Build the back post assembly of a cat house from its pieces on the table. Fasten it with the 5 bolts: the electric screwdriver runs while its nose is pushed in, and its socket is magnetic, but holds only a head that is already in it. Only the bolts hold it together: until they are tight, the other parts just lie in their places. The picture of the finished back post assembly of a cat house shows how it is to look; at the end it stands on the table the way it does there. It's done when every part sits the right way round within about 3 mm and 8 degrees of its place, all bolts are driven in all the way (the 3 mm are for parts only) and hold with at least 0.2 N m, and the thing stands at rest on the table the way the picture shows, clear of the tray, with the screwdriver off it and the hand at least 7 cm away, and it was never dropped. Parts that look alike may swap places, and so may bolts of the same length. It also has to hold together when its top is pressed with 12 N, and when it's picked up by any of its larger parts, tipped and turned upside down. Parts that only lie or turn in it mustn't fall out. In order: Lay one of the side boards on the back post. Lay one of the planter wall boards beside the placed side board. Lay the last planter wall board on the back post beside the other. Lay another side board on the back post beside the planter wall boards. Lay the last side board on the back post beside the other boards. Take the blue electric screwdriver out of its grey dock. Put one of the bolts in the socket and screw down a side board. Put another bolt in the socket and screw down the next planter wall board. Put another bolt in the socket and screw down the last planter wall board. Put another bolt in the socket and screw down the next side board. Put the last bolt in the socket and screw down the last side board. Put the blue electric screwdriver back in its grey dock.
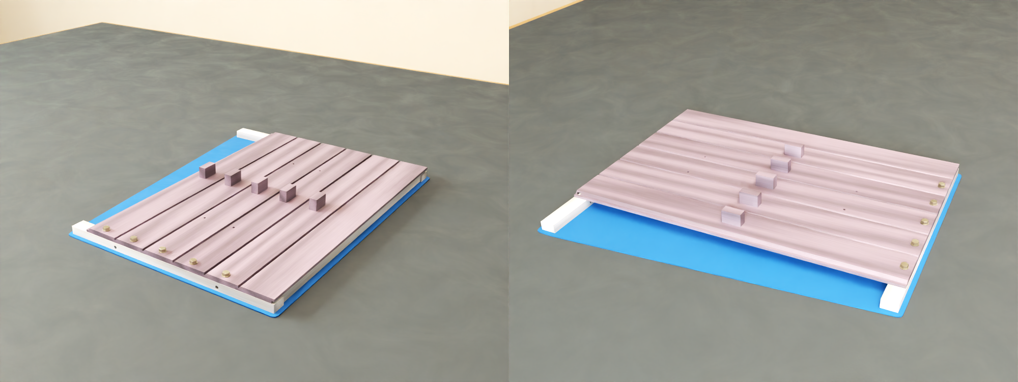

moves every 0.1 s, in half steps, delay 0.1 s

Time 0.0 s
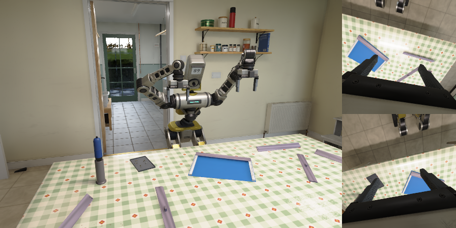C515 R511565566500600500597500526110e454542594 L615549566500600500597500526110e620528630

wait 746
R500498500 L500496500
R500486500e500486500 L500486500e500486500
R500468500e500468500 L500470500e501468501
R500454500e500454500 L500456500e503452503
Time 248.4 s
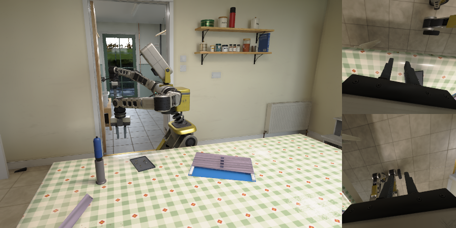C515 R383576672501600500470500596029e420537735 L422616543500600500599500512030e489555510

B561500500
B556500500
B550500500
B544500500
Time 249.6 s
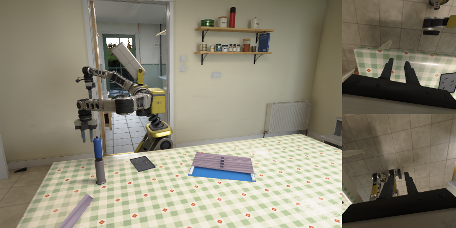C515 R341576658501600500469500595029e373537719 L382616529500600500599500513030e445555495

R494500478500496500500 L517500485500494500500 B505500522
R494500475500494500500 L521500484500492500500 B506500529
R494500475500492500500 L522500485500494500500 B507501535
R496500475500494500500 L522500485500494500500 B508501542
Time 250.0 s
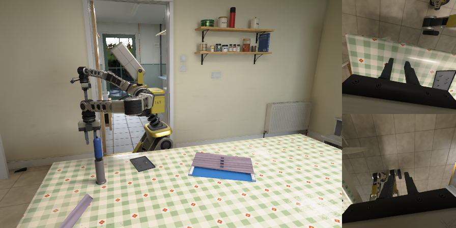C515 R335576642501600501458500591029e361536707 L392616520500600500597500525030e459556493

R496500475500494500500 L521500487500494500500 B510500548
R498500476500494500500 L521500489500494500500 B511500554
R498500479500494500500 L521500492500494500500 B511501559
R501500479500494500500 L522502491501494499500 B512501564
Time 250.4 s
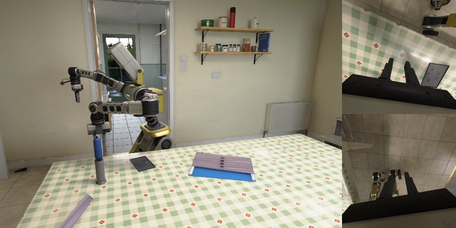C515 R330576620501600501443500582029e348535691 L407616509500600500591500542030e475557494

R501500479 L521500492 B513501569
R501500482500496500500 L517500497500496500500 B514501573
R502500483500496500500 L516500498500496500500 B515501576
R505500486499496501500 L516500498500496500500 B515501579
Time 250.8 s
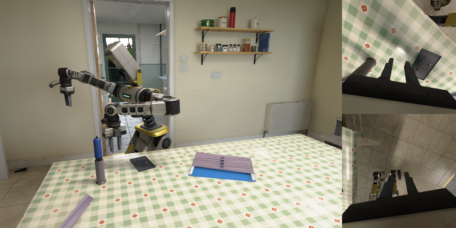C515 R330576587501600501424500565029e332534662 L431616498500600500578500563030e500558499

R502500489 L513500498 B515501581
R504500490500498500500 L511500500500498500500 B516501583
R505500491500498500500 L508500500500498500500 B516501585
R504500493500498500500 L506500500500498500500 B516501586
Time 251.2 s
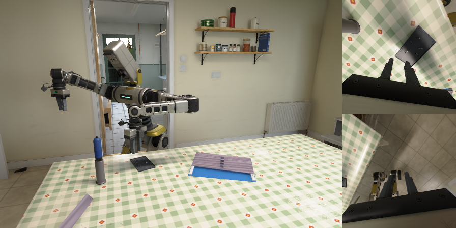C515 R339576548501600501409500540029e319534616 L463616494500600500556500583030e531558517

L504500501 B516501585
B517501584
B516501583
R499502501 B516502582
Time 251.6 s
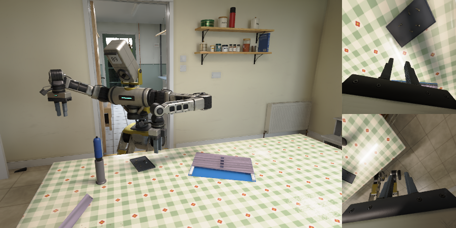C515 R356576518500600502401500516029e320534579 L489616497500600500533500594030e550558537

R499500504 L497500500 B515502580
R496500504 L494500497 B515501577
R492500506500502500500e496494510 L491500495500502500500 B514500573
R487500507500504500500 L488500492500504500500 B513501569
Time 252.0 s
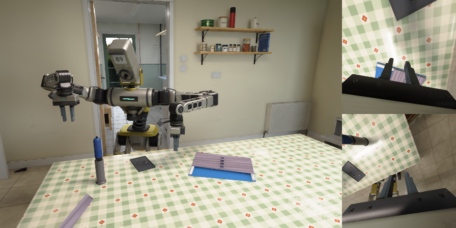C515 R374576498500600502400500495029e325534554 L509616504500600500513500599030e559558553

R487500507500504500500 L490500490500504500500 B512501565
R487500507500504500500 L490500490500504500500 B511501560
R485500508500504500500 L487500488500504500500 B510500554
R480500509500504500500 L485500486500504500500 B510500548
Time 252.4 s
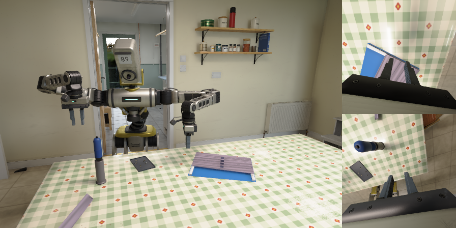C515 R392576484500600502402500479029e334533529 L524616512500600500497500600030e565558569

R480500509500506500500 L484500485500506500500e492488476 B509500543
R480500506500506500500 L485500483500506500500 B507500537
R479500508500506500500 L487498482500506500500 B505500530
R478498509500506500500 L484500482500506500500 B504500523
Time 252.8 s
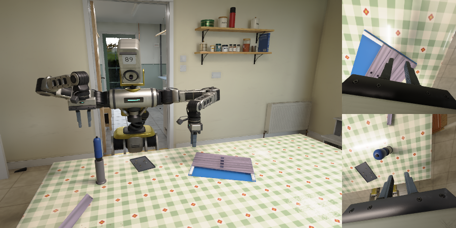C515 R402576478499600502404500471029e341535515 L531616516500600500489500599030e567556578

R475500509500506500500 L482500481500506500500 B503501516
R473500508500506500500 L484500479500506500500 B502500508
R473500508500506500500 L484500479500506500500 B504500502
R476500508500506500500 L482500481500506500500 B515500500
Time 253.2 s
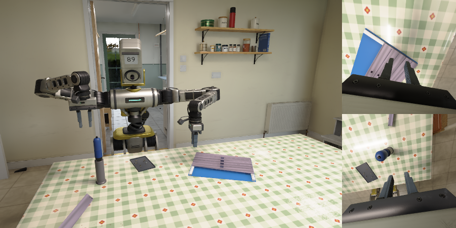C515 R401576477499600501404500472029e340537512 L531616513500600500490500600030e567555576

R483502503500504500500 L488500486 B529500500
R494502497 L495502490500502500500 B538500500
B536500500
R499498501 L499500499 B522500500
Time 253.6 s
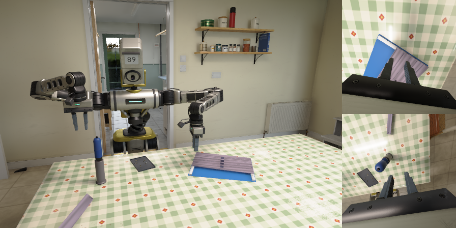C515 R402576464500600501403500474029e342537500 L533616498500600500492500600030e570555560

hold
hold
L500498503
hold
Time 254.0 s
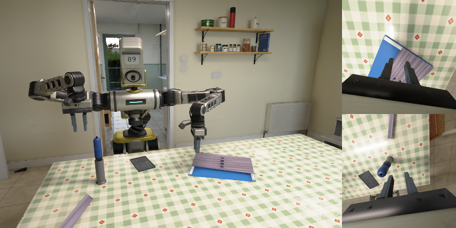C515 R402576463500600501403500474029e342537498 L533616496500600500492500600030e570555558

hold
hold
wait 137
R500502497
R501510490501502496500
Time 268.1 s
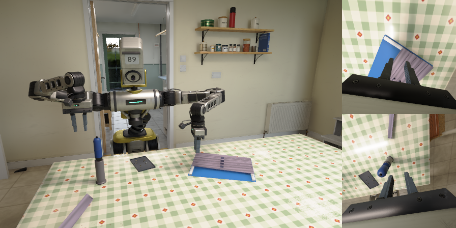C515 R402576463500600501403500474029e342537498 L533616496500600500492500600030e570555558

R502524477501506490500
R502544458500510483500
R503560442501512476500
R505570433502514472500
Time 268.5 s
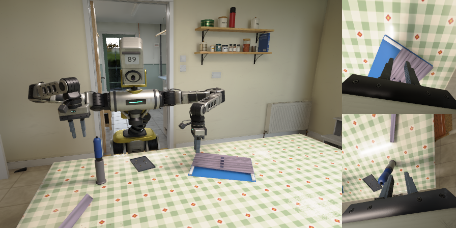C515 R403583456509600502403509479029e342540498 L533616496500600500492500600030e570555558

R505574431501516470500
R504574429499518469500
R504572429500518467500
R502568428500518467500
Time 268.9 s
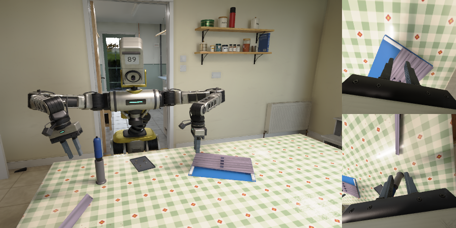C515 R404598441531595501405531491029e340549496 L533616496500600500492500600030e570555558

R502566428499516469500
R502566425499516469500
R502568425501516470500
R506570429501516470500
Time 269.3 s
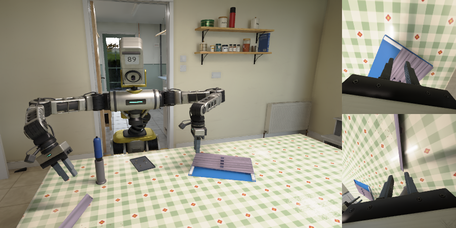C515 R404613426551586497414551502029e343558493 L533616496500600500492500600030e570555558

R511568439499514475500
R519562457500510483500
R523550475e533526482
R522536488498502496500
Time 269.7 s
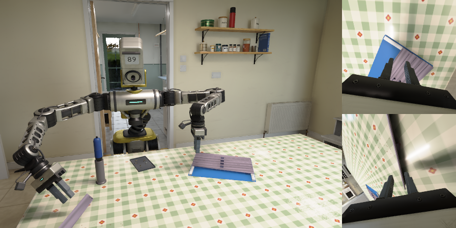C515 R407627415563577492424564510029e351568487 L533616496500600500492500600030e570555558

R518524495
R510514498
hold
hold
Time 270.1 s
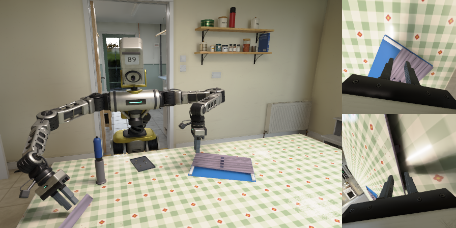C515 R409632414564576492424565510029e355571485 L533616496500600500492500600030e570555558

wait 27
R501502499500500500495
R506506497
R510512498
R516518498
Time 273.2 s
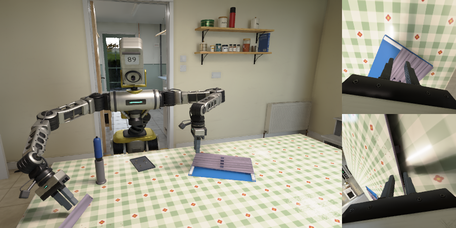C515 R410632413564576492424565510024e355571485 L533616496500600500492500600030e570555558

R517522497
R517520497
R513514498501500501475
hold
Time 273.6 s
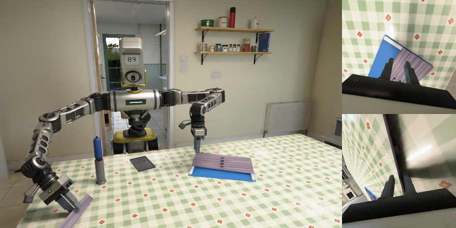C515 R414637413564576492424565510024e359574483 L533616496500600500492500600030e570555558

R501500501
R499498501
hold
hold
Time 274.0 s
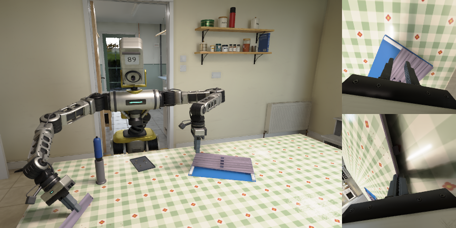C515 R414637413564577492424564510003e359574483 L533616496500600500492500600030e570555558

hold
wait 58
R500490500
R501476499
R507454501503504500500
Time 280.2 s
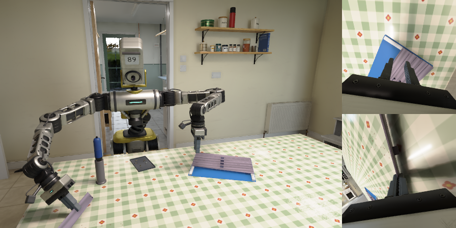C515 R414634413564577492424564510003e359573483 L533616496500600500492500600030e570555558

R520430508507508501500
R540420519519516504500
R560428529531526505500
R575438537540532504500
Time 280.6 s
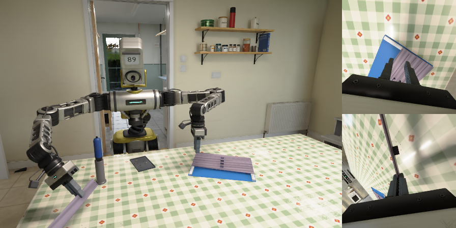C515 R420621415562578494424561523003e357566484 L533616496500600500492500600030e570555558

R579440542541534506500e528448488
R582440544541536506500 Le500498500
R582440544543536504500
R586446546545538504500e548458487 L499500499497504500500
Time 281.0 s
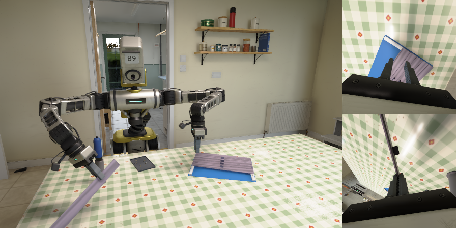C515 R437608424558582502433546558003e362555481 L533616496500600500492500600030e570554558

R592446545544538506500 L494492495491508497500
R593460547545538507500 L487486490480518495500
R592472548548540507500 L478478482469530492500
R593482547550542506500 L474472478460540490500
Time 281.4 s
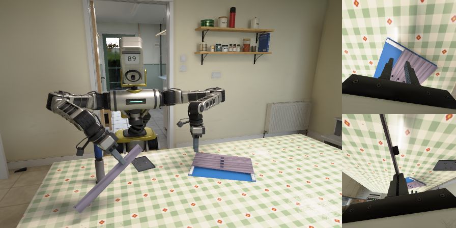C515 R456598434556582514452518586003e374547478 L531614495502599490502510599030e570554559

R598490545547542506500 L470470477456544489500
R598502545548542507500 L467470477453546489500
R596512544550542506500 L464472477453546489500
R593520544548542504500 L463476476453546489500
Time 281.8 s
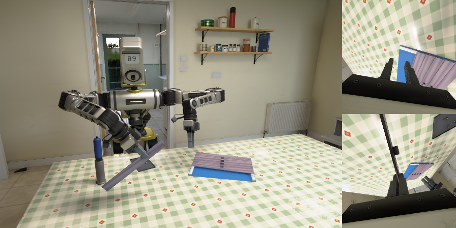C515 R480598445559576527485478596003e392547476 L523607489500588453539543581030e572556568

R590528544547542506500 L461480477453546489500
R590534544545540507500 L461486477454544487500
R592538543545540507500 L460494476457542490500
R590538541544538506500 L464508471469532492500
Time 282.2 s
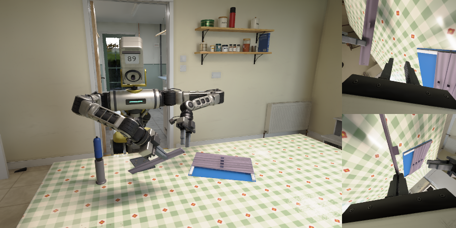C515 R497603454563570533511450586003e402551476 L516604485489571430563559550030e573558573

R586536537543536504500 L472526468480518495500
R569530529534530505500 L476532470491508497500
R546522518523522502500 L482528478
R523512511513512501500 L490516488
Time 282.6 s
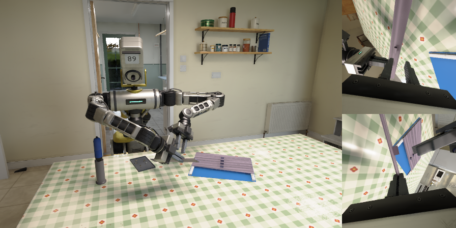C515 R514611461570563535533429562003e417560479 L509609478482562424571562534030e572562567

R509504503
R501500501 L501502499
hold
hold
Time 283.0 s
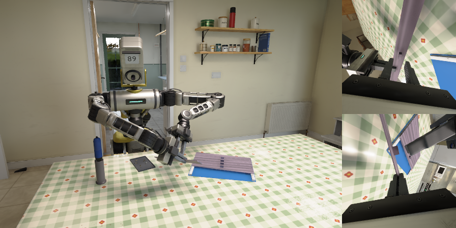C515 R516612462570562535534427559003e418561480 L509610477482562424571562534030e572563566

hold
R500500500
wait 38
L497504497
L494508495
L491514489499498501500e495500479
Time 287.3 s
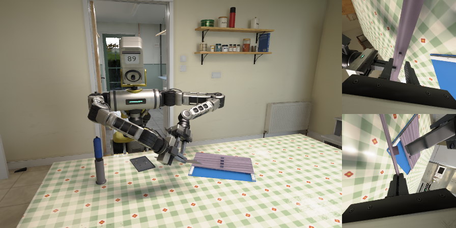C515 R516612462570562535534427560003e418560480 L509611477482562424571562534030e572563565

L490516485
L490516485
L493514490
L497506494
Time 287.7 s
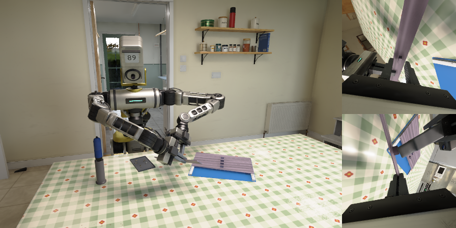C515 R516612462570562535534427560003e418560480 L507614474483562423570563535030e571564561

L499502499
L499500499
L500500500500500500469
hold
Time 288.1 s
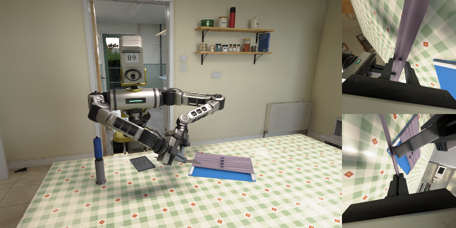C515 R516612462570562535534427560003e418560480 L506615474483562423570563535030e571564560

hold
hold
hold
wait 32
R500500500500500500518
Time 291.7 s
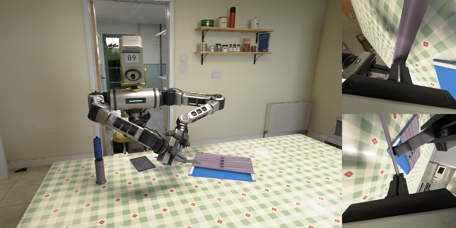C515 R516612461570562535534427559003e418560480 L506615474483562423570563535007e571564560

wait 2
L500500500
hold
R494494497
R483486492
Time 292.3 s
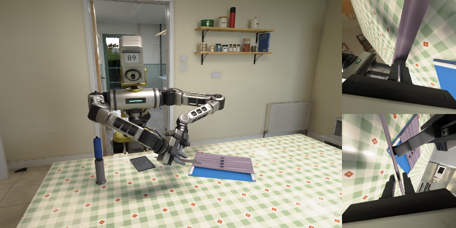C515 R516612461570562535534427559021e418560480 L506614474483562423570563535007e571564560

R463472484499498501500
R444460478497494500505
R426460477490480499500 L510498501504496498500
R408470484481462496500 L524496504510492498500
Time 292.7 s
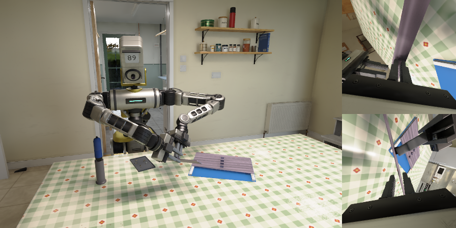C515 R508606458569563536533428561023e411556478 L506614474483562423570563535007e571564560

R398478489476450496500 L554494507520484497500
R395482492474444495500 L582492515531474493500
R394484493472442495500 L602494517538468492500
R392484492472442495500 L612496518541464492500
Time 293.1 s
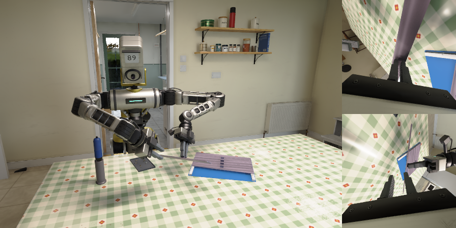C515 R487601455558567546508439579026e401552476 L517613475493572431566555551007e572560563

R391486490473442497504 L614504519544464492500
R391492488473442497500 L612516518544464492500e497482486
R391500488472442495500 L608528517542464493500
R388502488470442497500 L605538520541464492500
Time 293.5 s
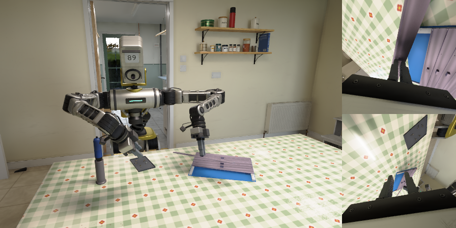C515 R461598453537577552466459585030e389547476 L544615479514591462549527583006e571556562

R389506486470442497500 L593544521537468490500
R391508485473442497500 L576544519529474492500
R389512483473442497500 L551546513520484497500
R389516483472442495500 L527546506511492497500
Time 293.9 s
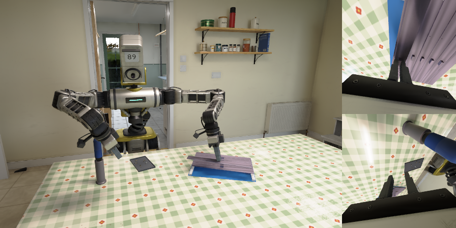C515 R438599450519586547432478569030e377544478 L562624483524596489530503595006e570557557

R392522483472444495500 L511542502
R393526485473444497500 L503534500501498499500
R396528485473444497500 L501522499
R399530485473446497500
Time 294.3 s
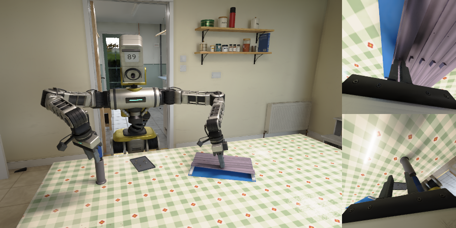C515 R417603447507594535410491543030e365544481 L565632484525597493528499596006e569560555

R400530483473446497500
R400530483472446495500
R405530484474448495500e431510550 L500500500
R412528486476452496500 Le500492500
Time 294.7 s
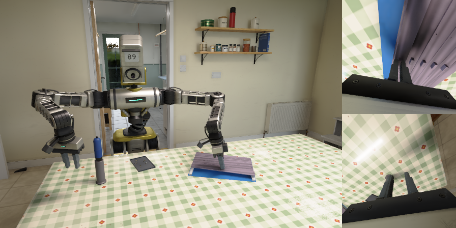C515 R396610444500599516400499505030e349547489 L565633484525597493528499596006e569560554

R433522489480462498500e452516540
R456516494487474499500
R476512496494486500500 L500502500500500500500
hold
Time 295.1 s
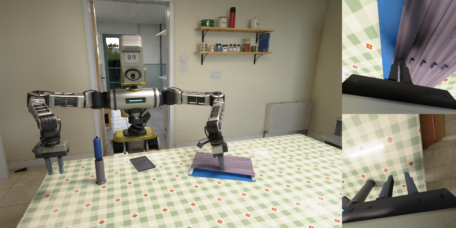C515 R381615442500600502403500476030e338549498 L565633484525597494528499596006e569560554

hold
R500502500
hold
hold
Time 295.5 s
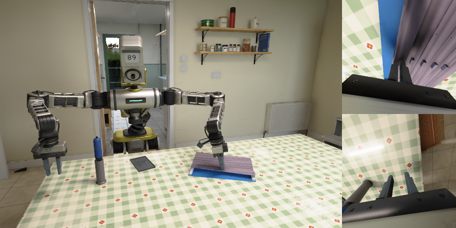C515 R380615441500600501403500474030e338550498 L565633484525597493528500596006e569560554

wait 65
L500502500
L500506500500498500500
L499510499
L501510499
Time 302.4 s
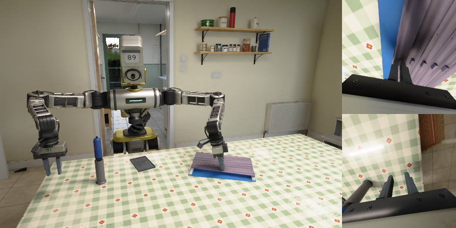C515 R380615441500600501403500474030e338550498 L565634484525597493527500596006e569560554

L501506499
L500504500
L497504500
L493502502e500494500
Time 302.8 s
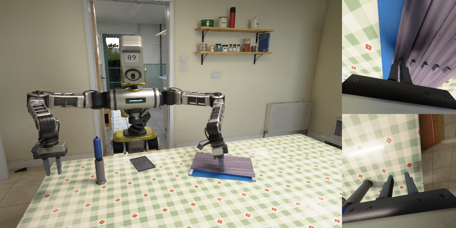C515 R380615441500600501403500474030e338550498 L565635483525597493527500596006e569561554

L494502503
L503504503
hold
L502504504
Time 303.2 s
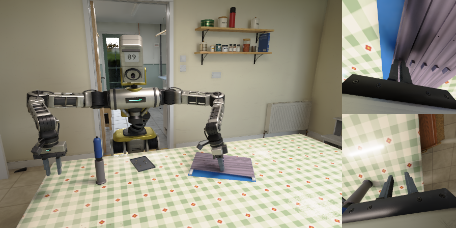C515 R380615441500600501403500474030e338549498 L564635484525596493527500596007e569560554

L499502504
L503502503
L503502500500500500500
hold
